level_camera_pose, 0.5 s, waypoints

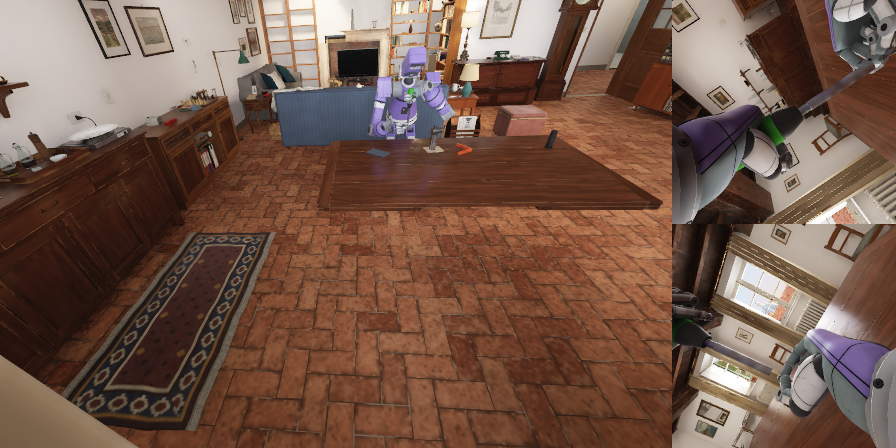R 459 622 1925, 87 -16 -47, -47 4 -88, 0, tips 17 41 106, 19 52 108, 7 44 64, -11 42 57. L 442 449 1867, -16 12 -98, 98 -9 -17, 0, tips 14 -39 123, 18 -47 124, 7 -40 76, -10 -39 73. Base. Camera 1571, -3 59 81, 100 5 0
R615656731587484453453504412000t500500500i500500500m500500500r500500500 L611612717484512402598491483000t500500500i500500500m500500500r500500500 B500500500

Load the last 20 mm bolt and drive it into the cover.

R615655731582482446446507416000t501504498i500496497 L612613717491513401599491490000t508475489i505524487m500499495r500498493
